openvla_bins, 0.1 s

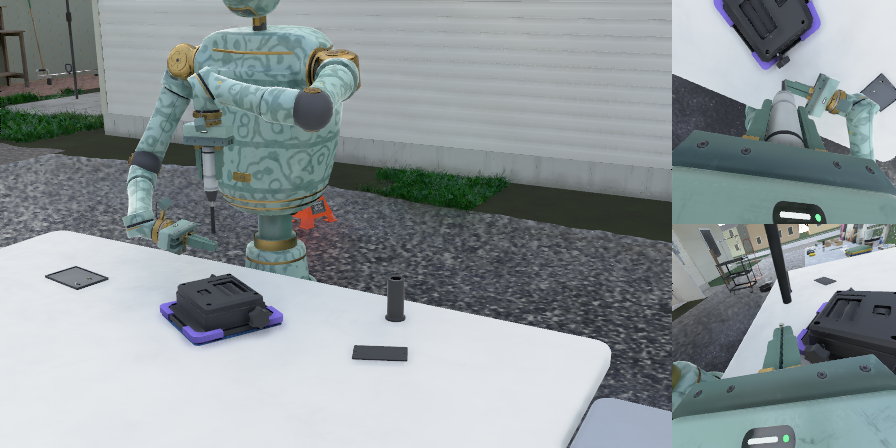R -310 55 1966, 92 27 -27, -34 27 -90, 2. L -302 -120 1894, 0 96 28, -96 -8 27, 34. Base. Camera 742, -1 -96 -29

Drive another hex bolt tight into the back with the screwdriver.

128 128 128 128 128 128 0 128 130 130 128 128 128 0 128 128 128
